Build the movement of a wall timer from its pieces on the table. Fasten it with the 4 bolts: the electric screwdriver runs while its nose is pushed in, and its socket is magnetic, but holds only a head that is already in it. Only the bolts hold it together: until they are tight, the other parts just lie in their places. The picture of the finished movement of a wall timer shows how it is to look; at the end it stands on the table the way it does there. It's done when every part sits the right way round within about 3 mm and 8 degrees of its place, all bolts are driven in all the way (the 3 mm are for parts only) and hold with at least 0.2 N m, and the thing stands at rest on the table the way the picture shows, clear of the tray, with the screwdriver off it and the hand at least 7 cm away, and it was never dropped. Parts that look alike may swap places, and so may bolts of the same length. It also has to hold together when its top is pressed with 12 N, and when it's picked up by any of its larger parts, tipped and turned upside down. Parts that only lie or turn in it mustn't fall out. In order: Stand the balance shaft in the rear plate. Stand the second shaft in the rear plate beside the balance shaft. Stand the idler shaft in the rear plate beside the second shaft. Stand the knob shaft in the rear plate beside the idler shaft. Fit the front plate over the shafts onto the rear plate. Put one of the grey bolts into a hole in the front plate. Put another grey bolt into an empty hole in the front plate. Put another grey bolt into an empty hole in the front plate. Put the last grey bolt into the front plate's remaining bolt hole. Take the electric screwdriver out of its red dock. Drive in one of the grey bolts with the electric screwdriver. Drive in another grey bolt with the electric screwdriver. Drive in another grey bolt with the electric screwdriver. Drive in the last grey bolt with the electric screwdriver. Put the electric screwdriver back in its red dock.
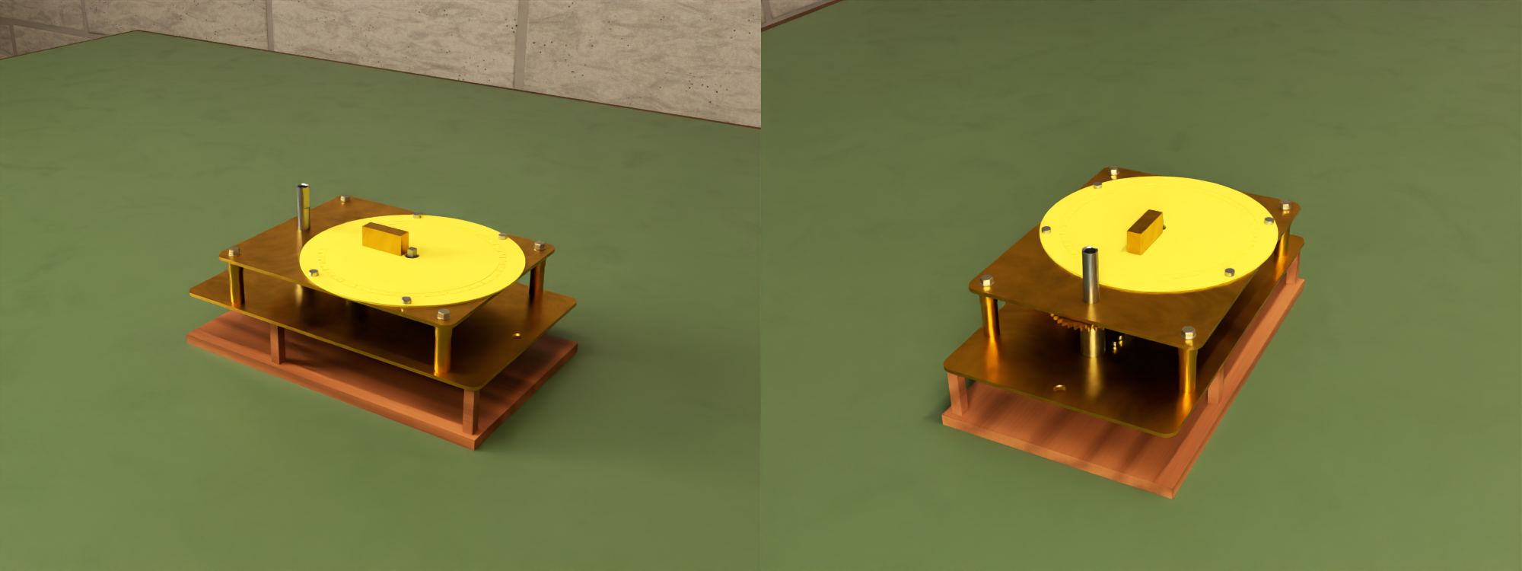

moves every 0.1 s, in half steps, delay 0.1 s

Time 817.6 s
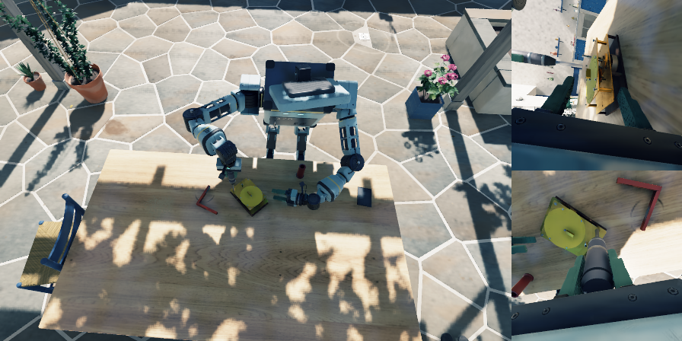C560 R467794415501600500400501505034e420759475 L520836412405517527516599495066e627815449

R500504504
R499504503
R498504501
R500502500
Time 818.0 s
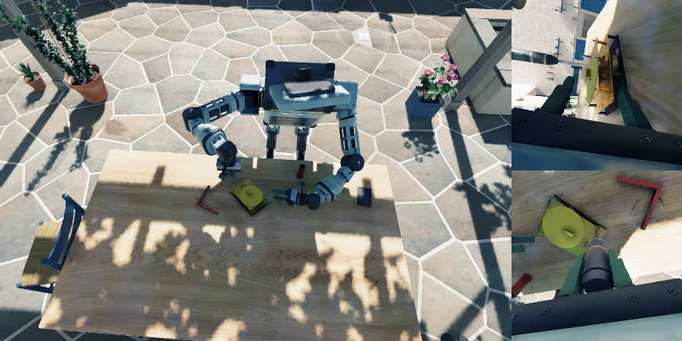C560 R466796416501600501400501505034e420759476 L520836412405517527516599495066e627815449

hold
R500500500
R500502500
R500502500
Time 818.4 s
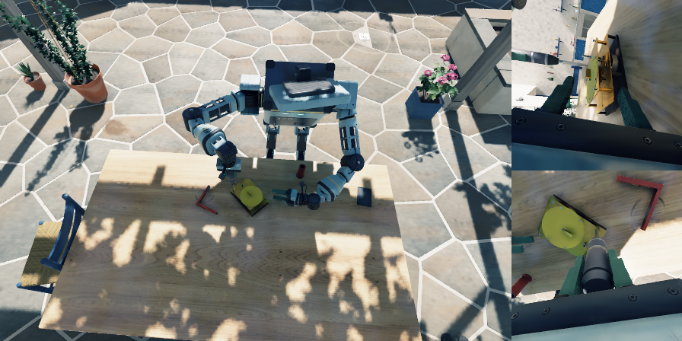C560 R466796416501600500400501505034e420759476 L520836412405517527516599495066e627815449

R500502500
R499506498
hold
R497508499
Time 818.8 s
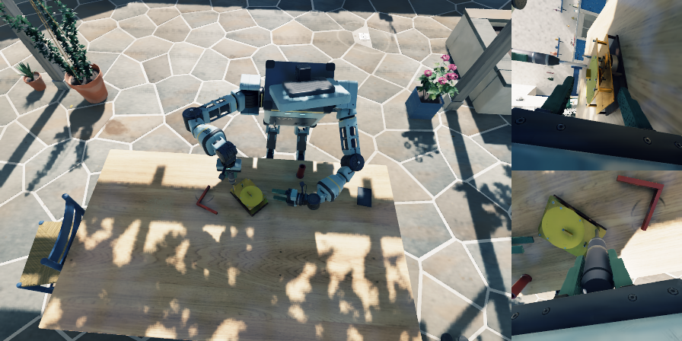C560 R467797416501600501400501505034e420760476 L520836412405517527516599495066e627815449

R497508499
R497510499
R499510498
R499508498
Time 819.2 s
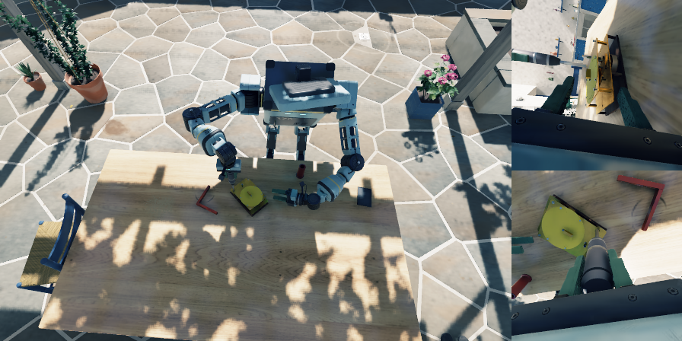C560 R466797416502600501400502505034e420760476 L520836412405517527516599495066e627815449

R499508498 L500500500
R497510499
hold
hold
